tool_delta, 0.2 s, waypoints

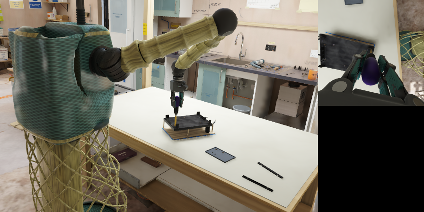R 132 566 1628, 1 100 1, -95 1 -31, 32. Base. Camera 800, 1 34 94, 100 -4 0

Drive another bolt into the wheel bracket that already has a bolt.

R501500500500500500468 B500500500
